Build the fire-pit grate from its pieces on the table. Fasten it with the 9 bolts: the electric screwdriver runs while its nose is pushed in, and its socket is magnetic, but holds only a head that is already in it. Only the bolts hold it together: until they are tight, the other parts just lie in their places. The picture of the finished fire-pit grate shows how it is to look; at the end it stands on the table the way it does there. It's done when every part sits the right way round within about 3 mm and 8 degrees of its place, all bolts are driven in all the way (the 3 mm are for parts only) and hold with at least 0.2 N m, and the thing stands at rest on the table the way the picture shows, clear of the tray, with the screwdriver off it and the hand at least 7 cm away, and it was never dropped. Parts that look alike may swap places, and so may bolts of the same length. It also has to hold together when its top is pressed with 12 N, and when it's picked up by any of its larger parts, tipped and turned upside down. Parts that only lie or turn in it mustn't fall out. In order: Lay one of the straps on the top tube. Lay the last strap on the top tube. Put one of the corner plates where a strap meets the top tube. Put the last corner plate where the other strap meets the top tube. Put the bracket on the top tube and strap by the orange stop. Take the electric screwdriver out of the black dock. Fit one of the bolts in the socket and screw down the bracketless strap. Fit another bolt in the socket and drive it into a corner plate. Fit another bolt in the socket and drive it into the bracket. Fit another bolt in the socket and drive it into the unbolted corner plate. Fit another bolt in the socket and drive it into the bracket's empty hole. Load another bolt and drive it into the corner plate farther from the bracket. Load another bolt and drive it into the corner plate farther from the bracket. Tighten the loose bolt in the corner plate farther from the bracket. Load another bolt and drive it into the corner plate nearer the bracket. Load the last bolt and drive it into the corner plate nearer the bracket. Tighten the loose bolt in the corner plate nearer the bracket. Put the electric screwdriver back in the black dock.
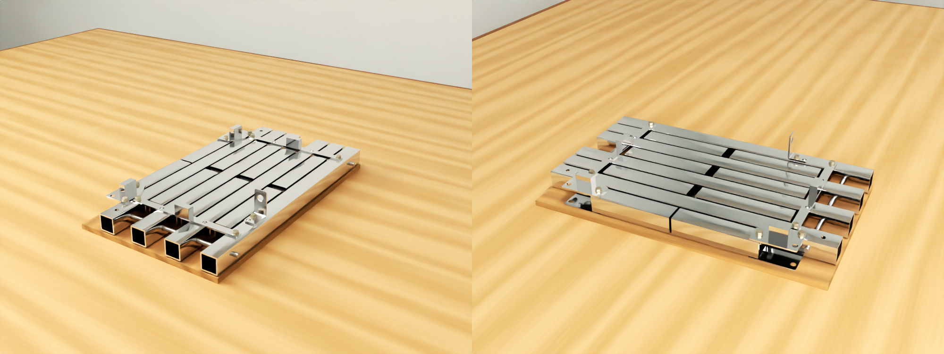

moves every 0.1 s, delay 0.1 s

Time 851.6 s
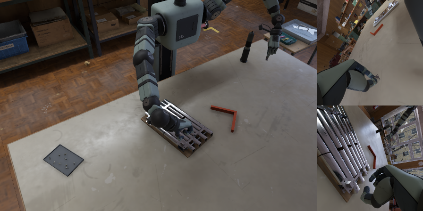C545 R534717413527594480572494569007t514525591i515554592m506536563r491534555e489661473 L669714563499600494521506598000t513464603i514455604m506462553r492464547e637617614

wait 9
Lt502490496
hold
hold
hold
hold
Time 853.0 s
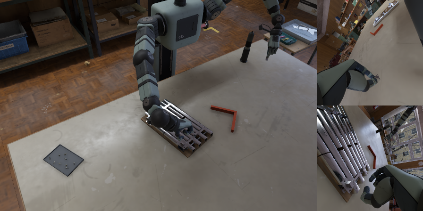C545 R534717413527594480572494569007t514525591i515554592m506536563r491534555e489661473 L669714563499600494521506598000t513464603i514455604m506462553r492464547e637617614

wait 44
L500497501e501499495
L500488501e496494492
L499479501e491489490
L498473501e488486490
L498472501t502491497e488486490
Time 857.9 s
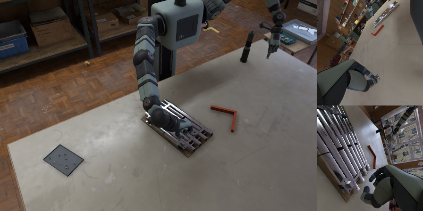C545 R535717413527594480572494569007t514525591i515554592m506536563r491534555e489661473 L669708563499600494521507598000t513464603i514455604m506462553r492464547e634612611

L499475501e490489490
L500480502i502510496e493493491
L500489502t502490496
Li502511496
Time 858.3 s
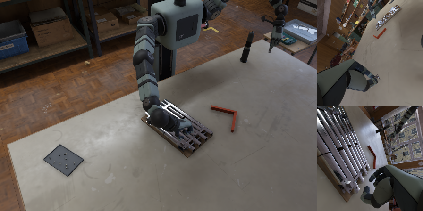C545 R534717413527594480572494569007t514525591i515554592m506536563r491534555e489661473 L669699564499600494520506598000t514465603i514455604m506462553r492464547e630608608

hold
Lt501490496i501511495
hold
hold
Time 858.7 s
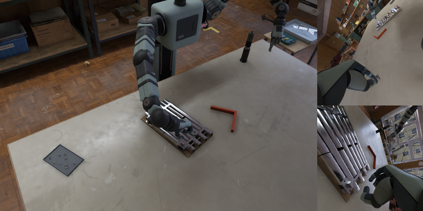C545 R534717413527594480572494569007t514525591i515554592m506536563r491534555e489661473 L669699564499600494521507598000t514465603i514456604m506462553r492464547e630608608

Lt502489496
hold
B500498500
B500491500
L499499500 B500480500
